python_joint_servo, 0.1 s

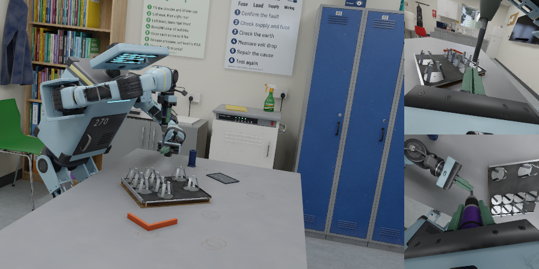R joints 135 -2 -82 93 -73 96 36, 380 95 286, 0 1 -100, 87 -49 0, 33. L joints 42 61 -49 125 -23 23 -111, 377 102 124, 24 -97 0, -97 -24 0, 2. Torso joints 385. Base. Camera 1483 -1687 649, -44 88 -20, 88 47 11
right.servo_j([2.352, -0.029, -1.435, 1.619, -1.280, 1.678, 0.625])
right.gripper.move(0.033)
left.servo_j([0.739, 1.068, -0.859, 2.174, -0.399, 0.405, -1.935])
left.gripper.move(0.002)
torso.move(0.385)
base.move(0.000, 0.000, 0.000)

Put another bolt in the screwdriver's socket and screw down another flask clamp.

right.servo_j([2.385, -0.025, -1.452, 1.618, -1.252, 1.661, 0.931])
right.gripper.move(0.000)
left.servo_j([0.740, 1.068, -0.859, 2.174, -0.399, 0.405, -1.935])
left.gripper.move(0.000)
